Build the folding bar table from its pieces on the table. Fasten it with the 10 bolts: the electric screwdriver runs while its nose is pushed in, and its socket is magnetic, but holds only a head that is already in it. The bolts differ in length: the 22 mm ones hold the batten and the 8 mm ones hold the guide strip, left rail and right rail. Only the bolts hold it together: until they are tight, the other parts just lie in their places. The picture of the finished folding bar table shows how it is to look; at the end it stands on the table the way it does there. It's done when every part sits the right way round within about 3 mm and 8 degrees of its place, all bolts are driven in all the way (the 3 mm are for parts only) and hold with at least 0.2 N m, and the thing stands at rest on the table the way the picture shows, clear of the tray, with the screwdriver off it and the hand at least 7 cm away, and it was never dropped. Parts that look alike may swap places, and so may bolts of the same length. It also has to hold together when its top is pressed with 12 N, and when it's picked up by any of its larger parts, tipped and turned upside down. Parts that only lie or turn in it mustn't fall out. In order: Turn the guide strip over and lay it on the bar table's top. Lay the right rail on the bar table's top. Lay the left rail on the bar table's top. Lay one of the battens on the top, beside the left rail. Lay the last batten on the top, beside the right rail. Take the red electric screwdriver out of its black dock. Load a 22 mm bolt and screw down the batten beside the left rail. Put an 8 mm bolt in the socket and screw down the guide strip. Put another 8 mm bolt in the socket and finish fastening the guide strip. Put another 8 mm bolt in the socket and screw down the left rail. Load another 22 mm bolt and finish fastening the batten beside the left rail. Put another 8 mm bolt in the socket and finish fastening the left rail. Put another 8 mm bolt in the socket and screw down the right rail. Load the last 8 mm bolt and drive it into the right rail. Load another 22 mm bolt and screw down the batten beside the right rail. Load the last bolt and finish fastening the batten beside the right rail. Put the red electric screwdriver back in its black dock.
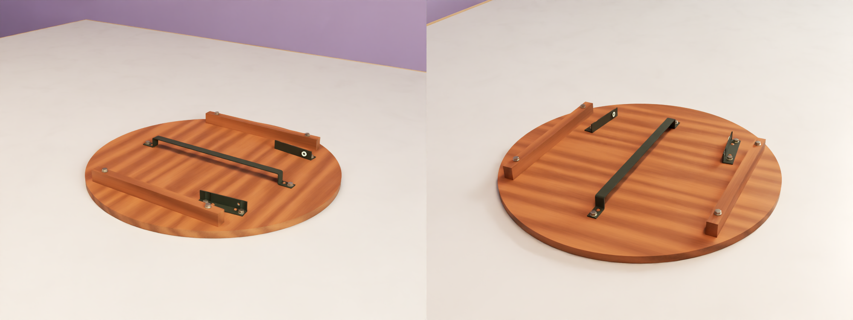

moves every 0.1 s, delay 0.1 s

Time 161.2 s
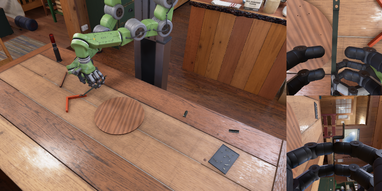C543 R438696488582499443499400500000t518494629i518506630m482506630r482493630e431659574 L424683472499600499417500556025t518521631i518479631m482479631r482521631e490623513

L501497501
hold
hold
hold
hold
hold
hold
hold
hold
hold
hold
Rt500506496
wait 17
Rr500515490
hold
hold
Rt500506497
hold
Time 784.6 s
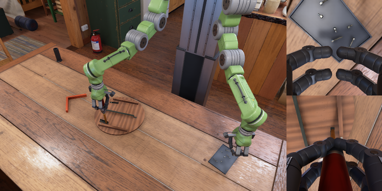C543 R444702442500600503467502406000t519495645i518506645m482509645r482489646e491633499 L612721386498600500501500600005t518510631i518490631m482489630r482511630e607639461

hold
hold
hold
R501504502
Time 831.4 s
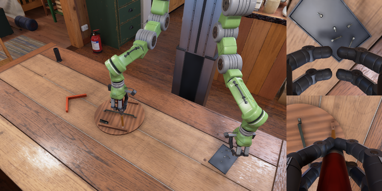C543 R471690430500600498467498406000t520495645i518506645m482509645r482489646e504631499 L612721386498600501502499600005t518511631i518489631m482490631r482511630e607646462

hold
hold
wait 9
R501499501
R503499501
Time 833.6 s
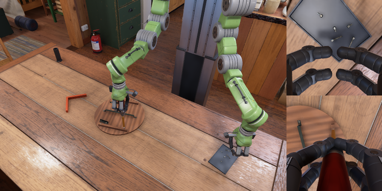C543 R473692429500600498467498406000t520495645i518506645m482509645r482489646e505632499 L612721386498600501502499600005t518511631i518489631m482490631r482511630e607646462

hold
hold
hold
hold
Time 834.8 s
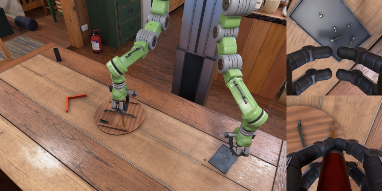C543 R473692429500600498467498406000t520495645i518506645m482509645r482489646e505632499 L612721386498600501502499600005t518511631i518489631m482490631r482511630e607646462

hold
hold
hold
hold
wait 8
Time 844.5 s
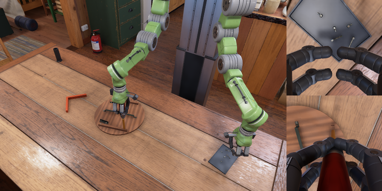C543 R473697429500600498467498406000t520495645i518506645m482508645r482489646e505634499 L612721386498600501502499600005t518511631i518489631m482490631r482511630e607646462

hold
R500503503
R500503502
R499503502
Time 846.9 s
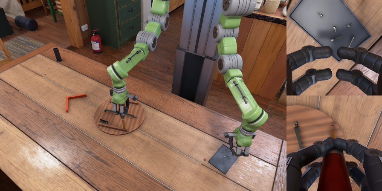C543 R473697429500600498467499406000t520495645i518506645m482508645r482489646e504634499 L612721386498600501502499600005t518511631i518489631m482490631r482511630e607646462

R500503503501500500500
hold
hold
R500503502
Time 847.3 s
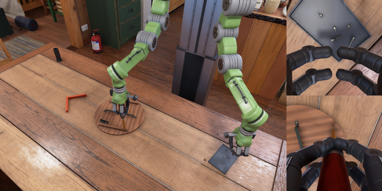C543 R473698429500600499467499406000t520495645i518506645m482508645r482489646e504634498 L612721386498600501502499600005t518511631i518489631m482490631r482511630e607646462

hold
R501504502
hold
hold
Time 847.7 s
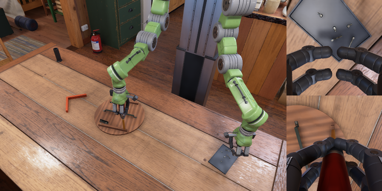C543 R473698429500600499467499406000t520495645i518506645m482508645r482489646e504634498 L612721386498600501502499600005t518511631i518489631m482490631r482511630e607646462

R500503503
hold
hold
hold
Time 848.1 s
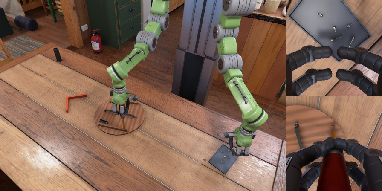C543 R473698429500600499467499406000t520495645i518506645m482508645r482489646e504634498 L612721386498600501502499600005t518511631i518489631m482490631r482511630e607646462

hold
hold
hold
R500503503501500501500
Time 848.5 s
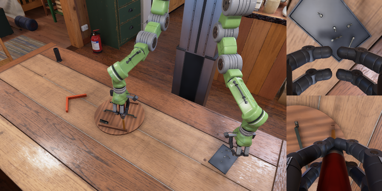C543 R473698429500600499467499406000t520495645i518506645m482508645r482489646e504634498 L612721386498600501502499600005t518511631i518489631m482490631r482511630e607646462

hold
hold
hold
hold
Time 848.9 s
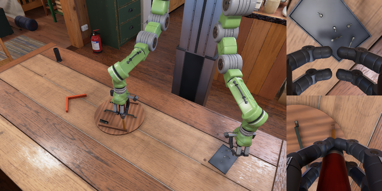C543 R473698429499600499467499406000t520495645i518506645m482508645r482489646e505634498 L612721386498600501502499600005t518511631i518489631m482490631r482511630e607646462

R500503502
hold
R500503503
R500503503
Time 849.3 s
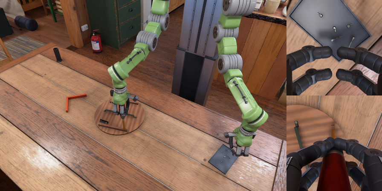C543 R473698429499600499467499406000t520495645i518506645m482508645r482489646e505634498 L612721386498600501502499600005t518511631i518489631m482490631r482511630e607646462

hold
hold
R500504502
hold
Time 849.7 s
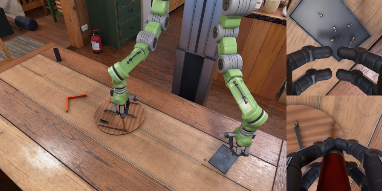C543 R473698429499600499467499406000t520495645i518506645m482508645r482489646e505634498 L612721386498600501502499600005t518511631i518489631m482490631r482511630e607646462

hold
hold
R500504503
hold
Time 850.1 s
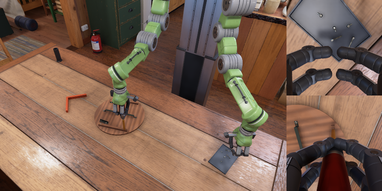C543 R473698429499600500467499406000t519495645i518506645m482509645r482489646e505634498 L612721386498600501502499600005t518511631i518489631m482490631r482511630e607646462

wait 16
R500503503
R500501503
R503500503500500502500
R507499503500500506500
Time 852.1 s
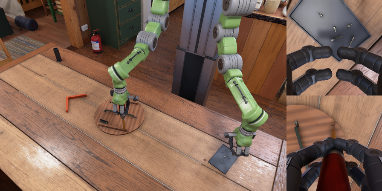C543 R473698429499600499467499406000t519495645i518506645m482509645r482489646e505634498 L612721386498600501502499600005t518511631i518489631m482490631r482511630e607646462

R512500504499500509500
R517502505498500512500
R519503506498500514500
R520504506498500515500
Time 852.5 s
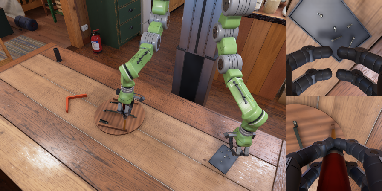C543 R478698430485599497467492406000t519495645i518506645m482509645r482489646e510637503 L612721386498600501502499600005t518511631i518489631m482490631r482511630e607646462

R519504505498500514500e518515515
R516504504498500512500
R513503504498500510500
R509501503498500507500
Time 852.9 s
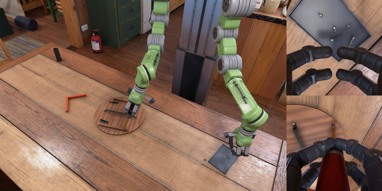C543 R485700431465594494470483406000t519495645i518506645m482508645r482489646e519643510 L612721386498600501501500600005t518511631i518489631m482490631r482511630e607647462

R506498503499500505500
R503494502
R502491502
R501490501500500501500
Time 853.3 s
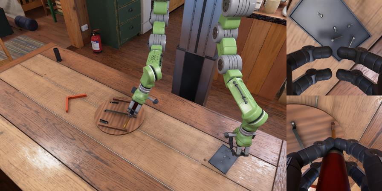C543 R486699432461592493471481406000t519495645i518506645m482508645r482489646e520644512 L612721386498600501502499600005t518511631i518489631m482490631r482511630e607647462

R500490501
R500491501
R500493502
R500496502
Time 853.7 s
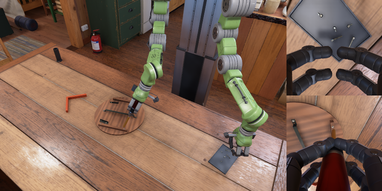C543 R486696432460592493471481406000t519495645i518506645m482508645r482489646e520643511 L612721386498600501502499600005t518511631i518489631m482490631r482511630e607647462

hold
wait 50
R500498501
R500495501 L499501501
R501491500500500498500 L499504501
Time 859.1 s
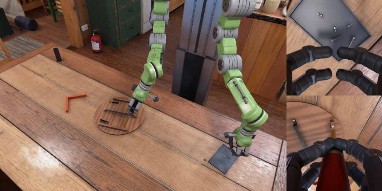C543 R486695432460592493471481406000t519495645i518506645m482508645r482489646e520643511 L612721386498600501502499600005t518511631i518489631m482490631r482511630e607647462

R503486499500500496500 L500506501
R504481498500500493500 L500508501
R507476496500500490500 L500511502
R509473494500500487500 L499513502
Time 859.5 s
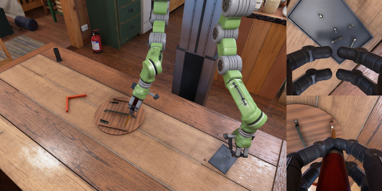C543 R488691431465594493470482406000t520495645i518506645m482508645r482489646e520640510 L612724386498600501502499600005t518511631i518489631m482490631r482511630e607648462

R510471492500500484500 L499511501
R511471492500499482500 L499510501
R511471492500499481500 L500508501
R510473493501499482500 L500507501
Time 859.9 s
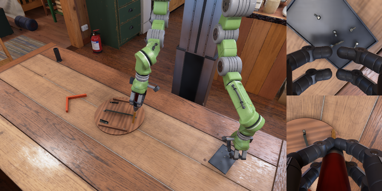C543 R493680427486599493468489406000t520495645i518506645m482508645r482489646e517632505 L612729386498600501501499600005t518511631i518489631m482490631r482511630e607649461

R509476494501500485500 L500505501
R507480495500500488500 L499504501
R505486497500500492500 L500503502
R503491499500500495500 L500501502
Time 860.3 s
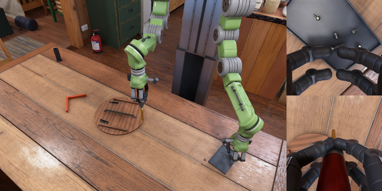C543 R498670424509599494467497406000t520495645i518506645m482508645r482489646e512623499 L612732386498600501501499600005t518511631i518489631m482490631r482511630e607650460

hold
L500499501
hold
hold
hold
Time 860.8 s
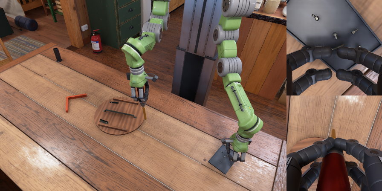C543 R498668423512599494467498406000t520495645i518506645m482508645r482489646e512622499 L612732386498600501501499600005t518511631i518489631m482490631r482511630e607650460

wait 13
L499500501
L498501501
L497502501
L495505502
L495507502
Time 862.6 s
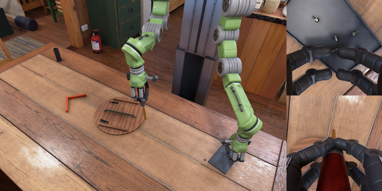C543 R498668423512599494467498406000t520495645i518506645m482508645r482489646e512622499 L611733386498600501501499600005t518511631i518489631m482490631r482511630e607650460

L495508502
L496507502
L497505502
L499503501
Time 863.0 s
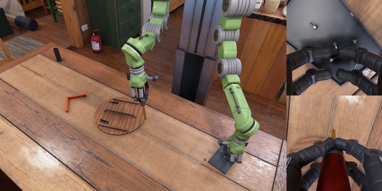C543 R498668423512599494467498406000t520495645i518506645m482508645r482489646e512622499 L609737386498600501501499600005t518511631i518489631m482490631r482511630e607651460

L500502501
L500501501
hold
hold
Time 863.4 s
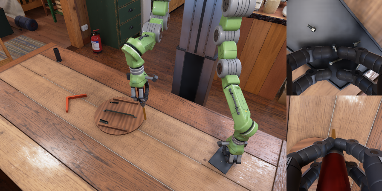C543 R498668423512599494467498406000t520495645i518506645m482508645r482489646e512622499 L609738386498600501501499600005t518511631i518489631m482490631r482511630e607651459

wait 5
Lt500497500i500502500m500502500r500498500
Lt500494500i500505500m500505500r500495500
hold
Lt500496500i500505500m500505500r500495500
Lt500500499i500501499m500501499r500499499
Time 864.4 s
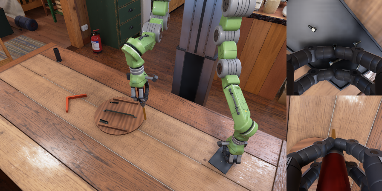C543 R498668423512599494467498406000t520495645i518506645m482508645r482489646e512622499 L609738386498600501501499600000t518506631i518492631m482493631r482507631e607651459

L500500501
L500501501
L500501501t500499499i500502499m500502499
L500501502r500498500
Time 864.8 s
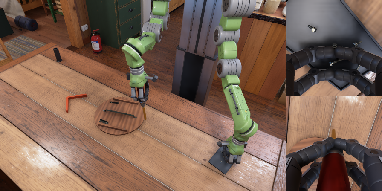C543 R498668424512599494467498406000t520495645i518506645m482508645r482489646e512622499 L609738386498600501501499600000t518507631i518493630m482493630r482507630e607651459

L500501502
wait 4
L500501502500500500500
hold
hold
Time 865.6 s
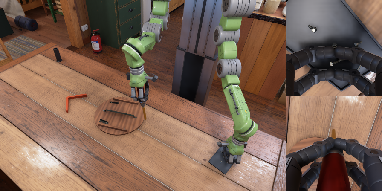C543 R498668424512599494467498406000t520495645i518506645m482508645r482489646e512622499 L609739386498600500501500600000t518507630i518493631m482494630r482507631e607651459

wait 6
Lt500498499i500503499m500503499r500498499
L500500502t500496498i500506497m500506497r500495497
L500499502t500494497i500509495m500509495r500492495
L500496502
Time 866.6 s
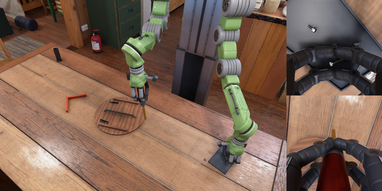C543 R498668424512599494467498406000t520495645i518506645m482508645r482489646e512622499 L609739386498600500501500600000t518506631i518493631m482495630r482506630e607651459

L500493501
L500489501
L500487501
L500488502
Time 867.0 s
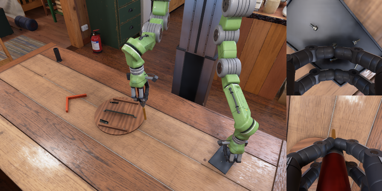C543 R498668423512599494467498406000t520495645i518506645m482508645r482489646e512622499 L609736386498600500501500600000t518506631i518493631m482495630r482506630e607651460

L500490501
hold
hold
L500499501
